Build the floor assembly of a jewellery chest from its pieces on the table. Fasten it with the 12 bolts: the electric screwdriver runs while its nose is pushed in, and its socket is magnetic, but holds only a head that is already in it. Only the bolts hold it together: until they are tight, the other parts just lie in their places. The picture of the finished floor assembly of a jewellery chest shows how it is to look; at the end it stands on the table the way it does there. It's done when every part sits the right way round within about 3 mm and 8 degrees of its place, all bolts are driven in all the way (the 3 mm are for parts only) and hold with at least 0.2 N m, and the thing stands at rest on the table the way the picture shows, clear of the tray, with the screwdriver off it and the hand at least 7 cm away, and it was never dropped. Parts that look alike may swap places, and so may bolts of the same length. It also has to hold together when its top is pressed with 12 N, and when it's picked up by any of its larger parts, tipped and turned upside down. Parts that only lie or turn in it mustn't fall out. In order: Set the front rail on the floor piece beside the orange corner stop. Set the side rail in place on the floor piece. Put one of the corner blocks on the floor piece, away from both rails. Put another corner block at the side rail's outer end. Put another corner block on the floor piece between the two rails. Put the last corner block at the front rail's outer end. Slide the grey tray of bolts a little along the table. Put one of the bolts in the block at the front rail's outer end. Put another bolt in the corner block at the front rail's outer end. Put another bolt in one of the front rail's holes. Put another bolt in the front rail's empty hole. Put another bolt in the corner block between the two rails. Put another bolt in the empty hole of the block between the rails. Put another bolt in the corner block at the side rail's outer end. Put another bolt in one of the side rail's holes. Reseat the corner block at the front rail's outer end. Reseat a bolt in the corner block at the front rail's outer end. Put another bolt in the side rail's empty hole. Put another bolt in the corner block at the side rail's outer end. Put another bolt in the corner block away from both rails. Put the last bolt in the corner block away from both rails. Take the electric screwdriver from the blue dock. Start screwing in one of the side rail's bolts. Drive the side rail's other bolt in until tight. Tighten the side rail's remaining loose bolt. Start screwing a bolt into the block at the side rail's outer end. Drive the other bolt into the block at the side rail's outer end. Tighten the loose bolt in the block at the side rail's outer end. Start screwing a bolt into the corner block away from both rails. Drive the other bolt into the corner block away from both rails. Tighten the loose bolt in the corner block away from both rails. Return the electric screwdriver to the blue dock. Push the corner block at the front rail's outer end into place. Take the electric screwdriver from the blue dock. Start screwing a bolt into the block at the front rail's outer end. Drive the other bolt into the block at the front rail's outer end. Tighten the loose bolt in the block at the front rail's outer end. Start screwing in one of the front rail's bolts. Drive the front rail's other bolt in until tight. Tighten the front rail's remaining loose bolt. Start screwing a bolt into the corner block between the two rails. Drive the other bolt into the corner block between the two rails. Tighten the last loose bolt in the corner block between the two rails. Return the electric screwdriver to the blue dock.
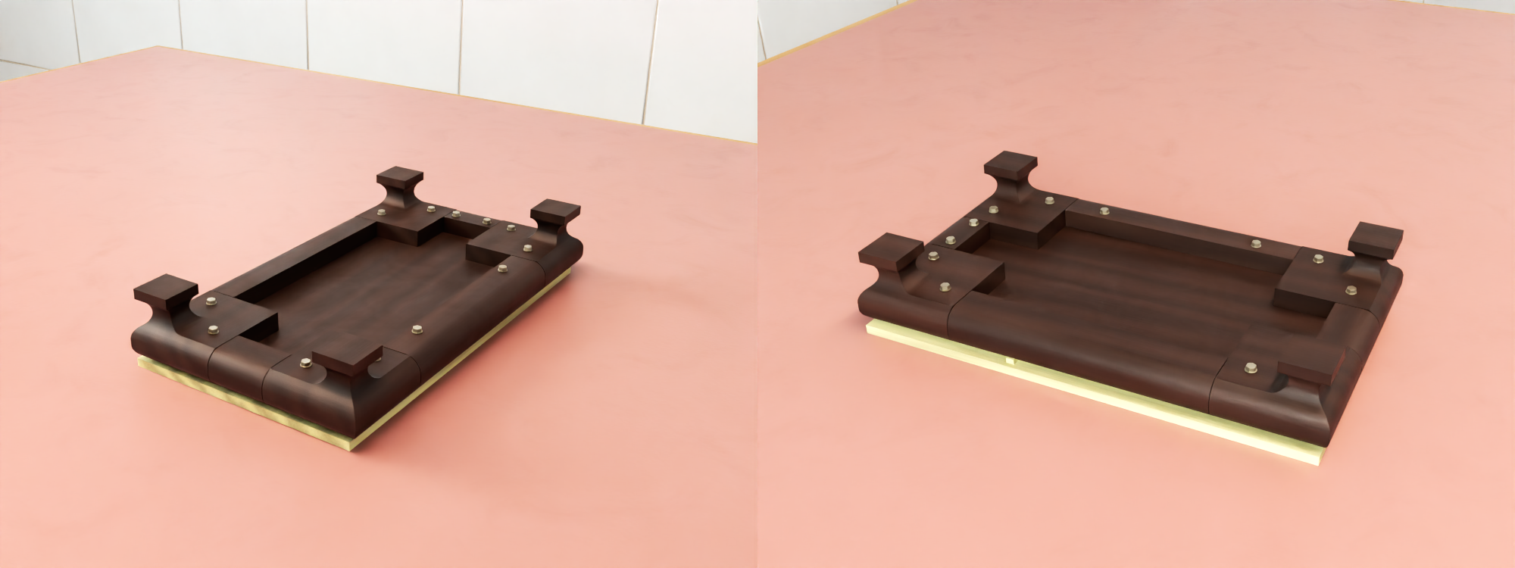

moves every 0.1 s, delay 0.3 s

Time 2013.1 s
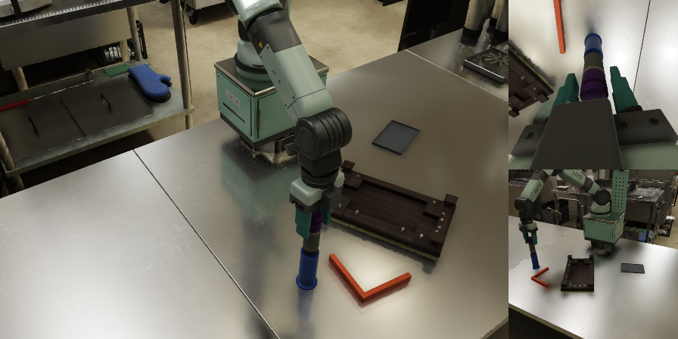C540 R530677412500600500423500436045e496573471

R500504500
hold
R500500500500500501503
R500500500500500501460
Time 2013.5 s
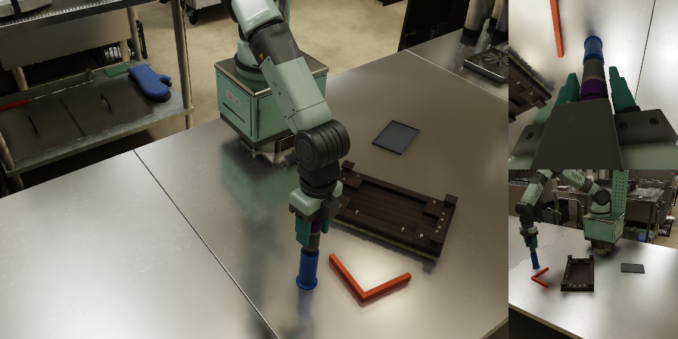C540 R530680412500600500423500436045e496575470

R500500500500500500460
R500500500500500500460
R500500500500500500460
R500500500500500500490
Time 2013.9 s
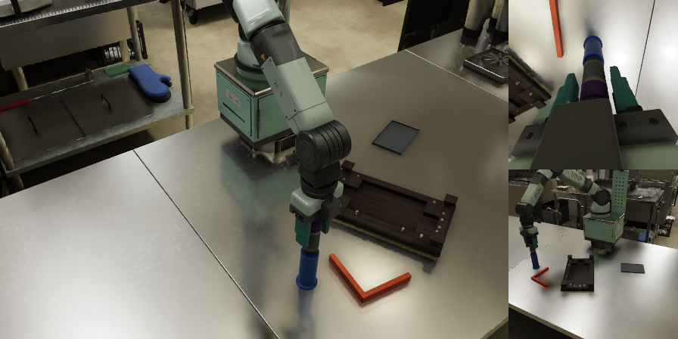C540 R530680412500600500423500436042e496575470

R500500500500500500490
R500500500500500500490
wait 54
R500499500
R500497500
R500493500
R500485500e495494505
R500478500
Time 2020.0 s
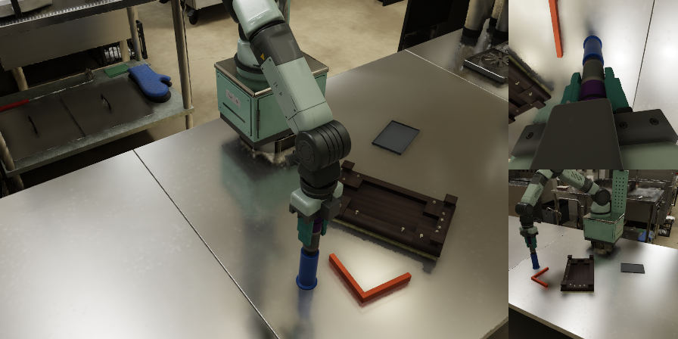C540 R530680412500600500423500436033e496575470

R500473500
R501470500
R500469500
R500469500
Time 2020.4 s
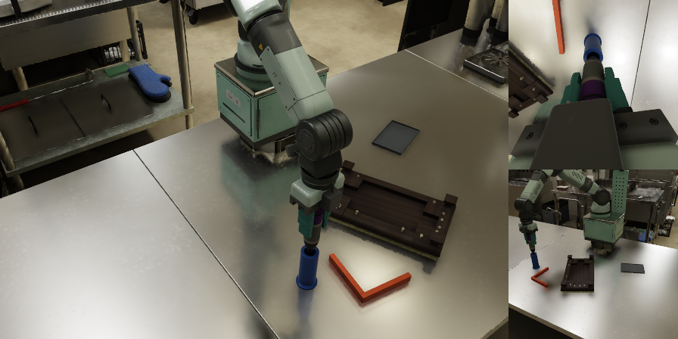C540 R530670412500600500423500436033e495571472

R501469501
R502470503
R506473510500499500500
R510478520
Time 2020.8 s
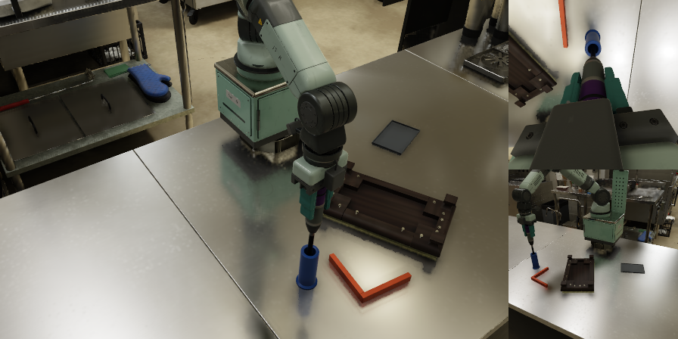C540 R530657412500600500423500436033e495565477

R515486531500499500500
R519494539501499500500e503481520
R523500544501498500500
R524505546501498500500
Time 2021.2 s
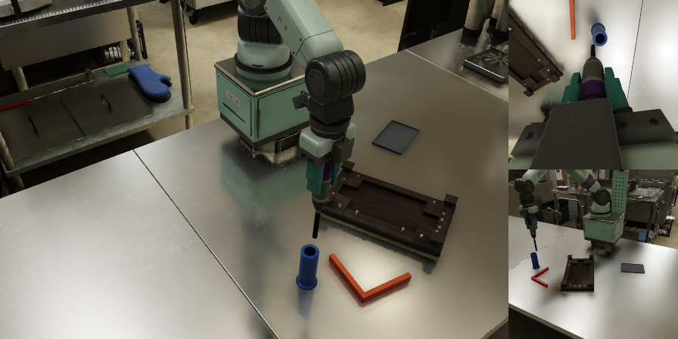C540 R535649423500600499424500435033e497557485

R524508545
R523511544501499500500
R522515541501498500500
R520519538501498500500
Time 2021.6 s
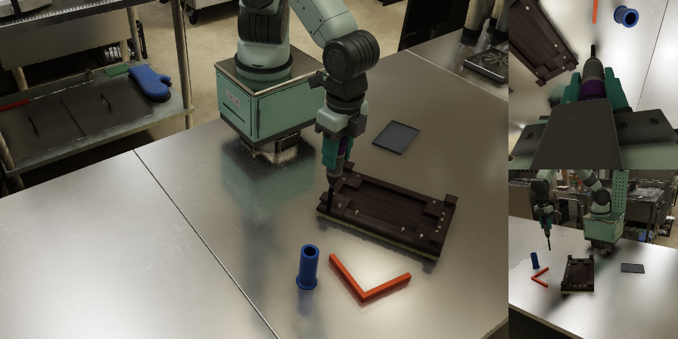C540 R545652443500600500426500433033e500549493

R516521532
R511520523501499500500
R508515514
R504510507
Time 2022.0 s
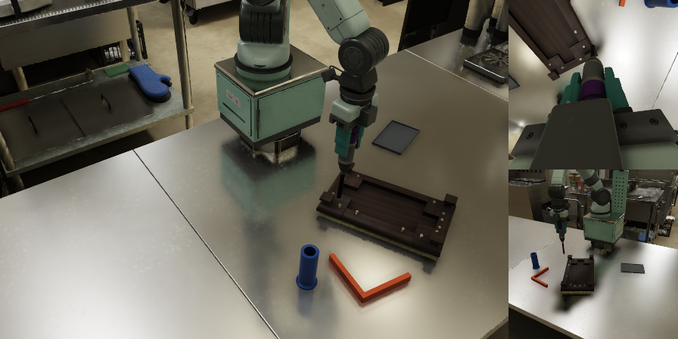C540 R553661458500600501427501431033e506547496

R501504503
hold
R500499500
hold
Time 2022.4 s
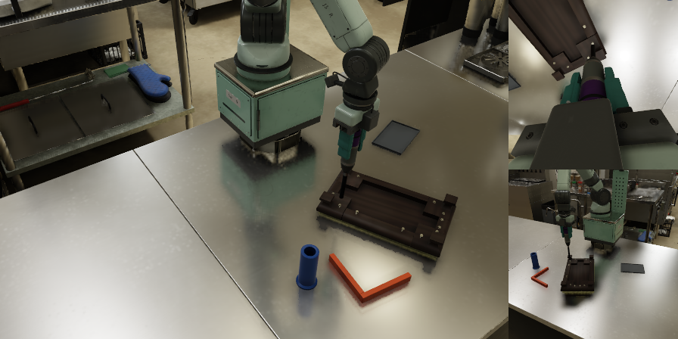C540 R554665461500600502428501431033e509548494

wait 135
R500501500
R499504500e497504495
R499507500500500499500
R499508499
R499507499
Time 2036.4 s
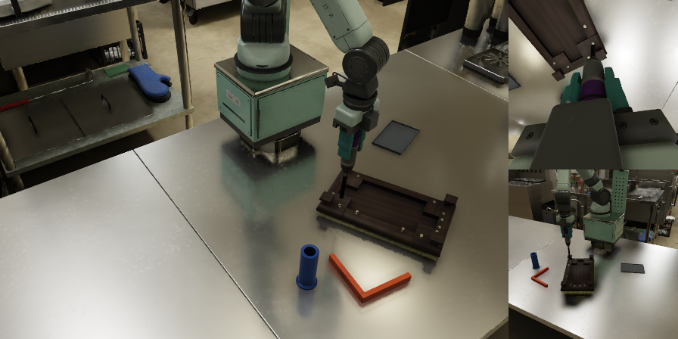C540 R554666461500600502428501431033e508549493

R500505500
hold
R500500501
R500500501
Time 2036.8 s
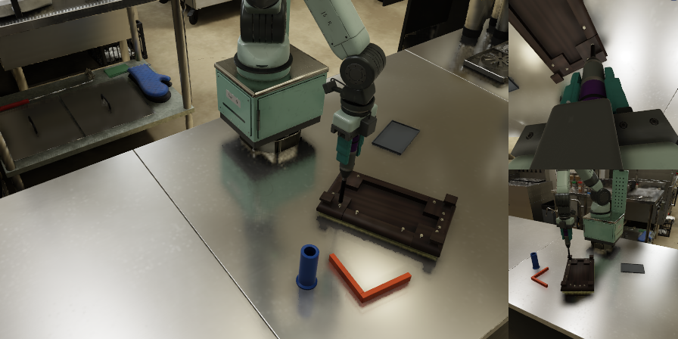C540 R554669461500600502428502431033e508551491

hold
R500500501499500500500
hold
hold
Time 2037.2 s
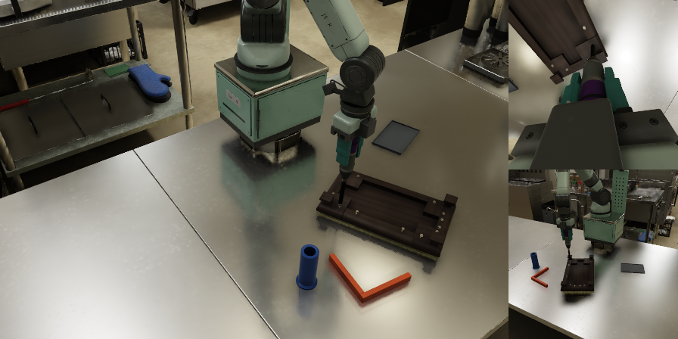C540 R554670461500600502428502431033e509551491

R500500501
R501501501499500501500
hold
R501501500
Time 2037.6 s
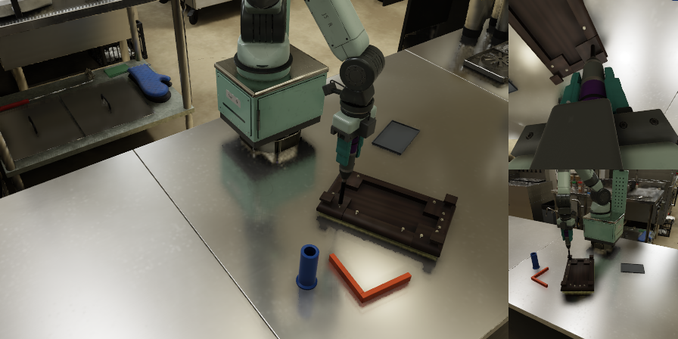C540 R554670462500600501428501431033e509550491

R500501500
R500502501
R500503501
R500503500
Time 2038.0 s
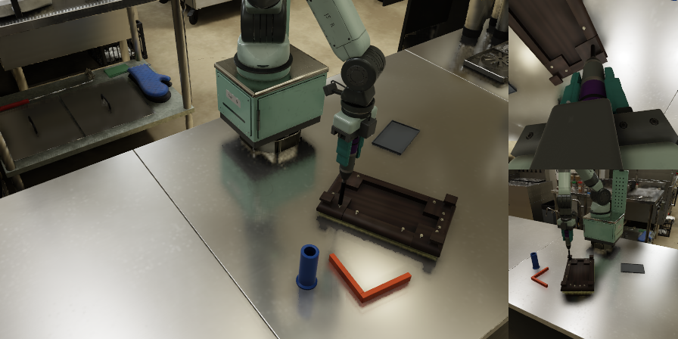C540 R554671462500600500428500431033e510551491

R500503500
hold
hold
hold
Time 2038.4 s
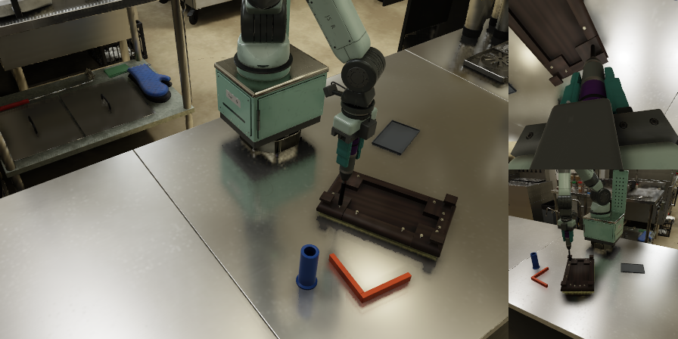C540 R554672462499600500428500431033e511551491

hold
R499503500
hold
hold
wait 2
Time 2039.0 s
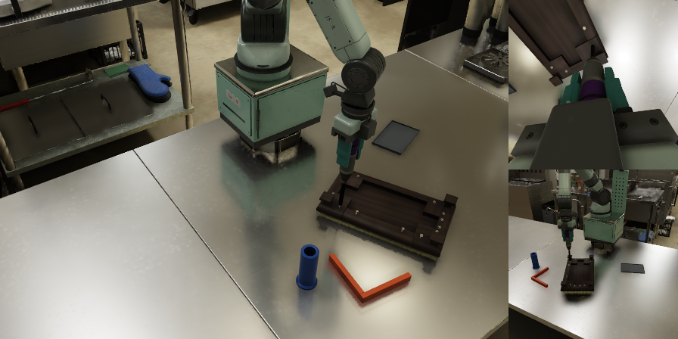C540 R554672462500600500428500431033e511551491

R500502500
hold
hold
hold
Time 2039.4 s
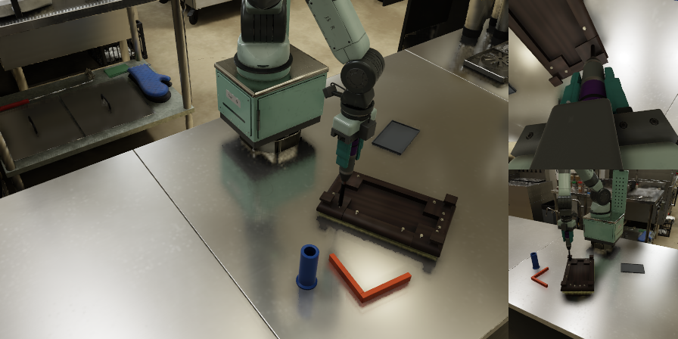C540 R554672462500600500428500431033e511551491

hold
hold
hold
hold
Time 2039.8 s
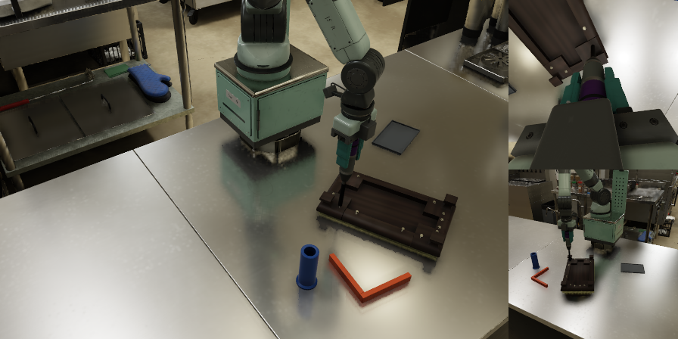C540 R554672462500600500428500431033e511551491

hold
hold
hold
R500503500
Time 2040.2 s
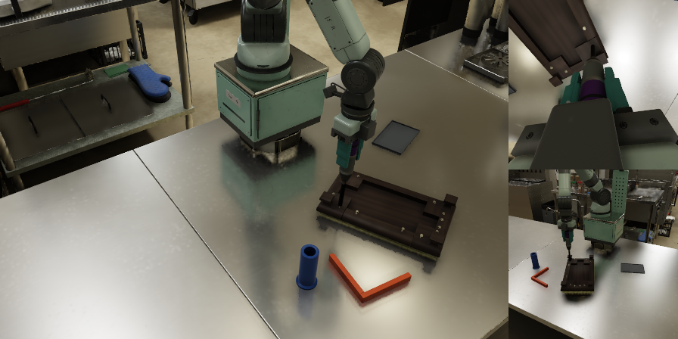C540 R554672462500600500428500431033e511551491

hold
hold
hold
hold
hold
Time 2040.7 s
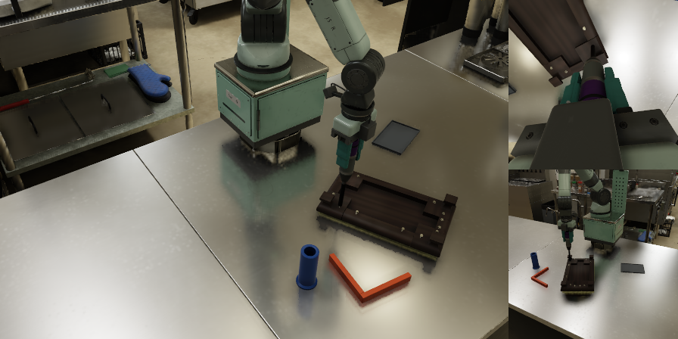C540 R554673462499600500428500431033e511551490

hold
R500501500
R500500501
R500498500
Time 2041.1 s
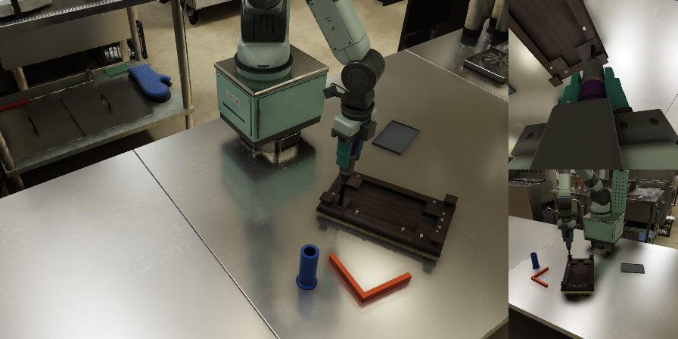C540 R554673462499600500428500431033e511551490

R500497500
R500495500
R501494499
R500495499
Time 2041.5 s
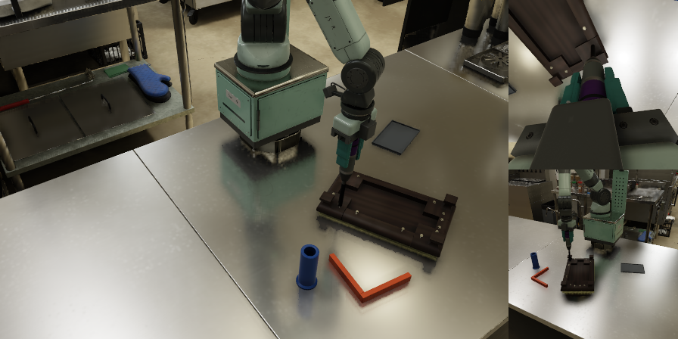C540 R554672462500600500428500431033e511551491

R500497499501500500500
R500499499
hold
R500498500
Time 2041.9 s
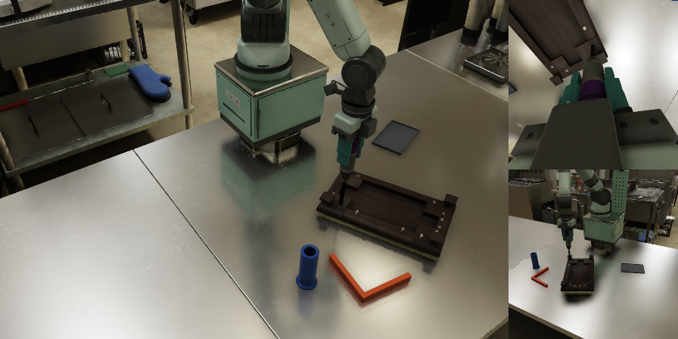C540 R554670462500600501428500431033e510550491

R500497500
R499495500
R499494500
R500492499
